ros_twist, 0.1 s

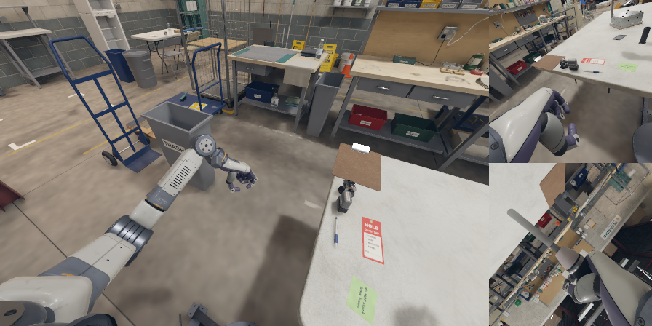R 398 -665 1136, 37 -93 -6, 92 38 -10, 0, tips 16 41 123, 17 49 125, 6 41 75, -10 40 73, -22 38 71. L 527 76 941, -32 -18 -93, -50 87 0, 12, tips 17 -28 106, 17 -66 108, 6 -44 74, -10 -40 66, -22 -39 60. Base. Camera 132 12 1468, 71 11 -70, 15 -99 0

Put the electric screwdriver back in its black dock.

right_twist: {linear: {x: -0.169, y: -0.094, z: -0.006}, angular: {x: 0.01, y: 0.04, z: -0.82}}
right_gripper: {position: 0.000}
right_thumb: {thumb_x: 0.000, thumb_y: 0.000, thumb_z: 0.000}
right_index: {index_x: 0.000, index_y: 0.000, index_z: 0.000}
right_middle: {middle_x: 0.000, middle_y: 0.000, middle_z: 0.000}
right_ring: {ring_x: 0.000, ring_y: 0.000, ring_z: 0.000}
right_little: {little_x: 0.000, little_y: 0.000, little_z: 0.000}
left_twist: {linear: {x: 0.000, y: 0.000, z: 0.000}, angular: {x: 0.00, y: 0.00, z: 0.00}}
left_gripper: {position: 0.012}
left_thumb: {thumb_x: 0.000, thumb_y: 0.000, thumb_z: 0.000}
left_index: {index_x: 0.000, index_y: 0.000, index_z: 0.000}
left_middle: {middle_x: 0.000, middle_y: 0.000, middle_z: 0.000}
left_ring: {ring_x: 0.000, ring_y: 0.000, ring_z: 0.000}
left_little: {little_x: 0.000, little_y: 0.000, little_z: 0.000}
cmd_vel: {linear: {x: 0.000, y: 0.000}, angular: {z: 0.00}}
